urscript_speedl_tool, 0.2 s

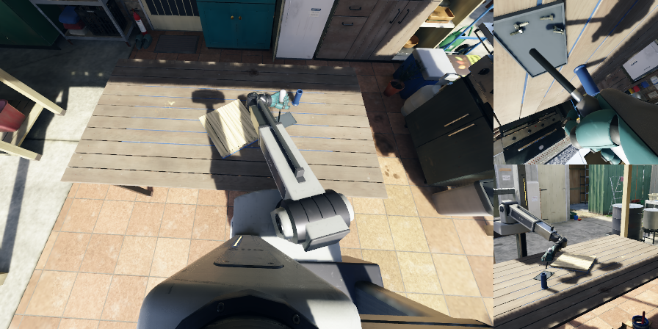R 253 727 640, 96 -8 -27, 27 51 82, 0, tips 36 65 102, 18 32 74, 5 29 74, -8 26 68, -20 27 69. Base. Camera 884, 0 93 36, 100 0 0

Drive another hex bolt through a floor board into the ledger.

speedl(in_tool([-0.032, 0.073, -0.036, -0.39, -0.31, -0.51]), a=5)
rq_move(255)
set_thumb([0.000, 0.000, 0.000])
set_index([0.000, 0.000, 0.000])
set_middle([0.000, 0.000, 0.000])
set_ring([0.000, 0.000, 0.000])
set_little([0.000, 0.000, 0.000])
set_base([0.000, 0.000, 0.00])
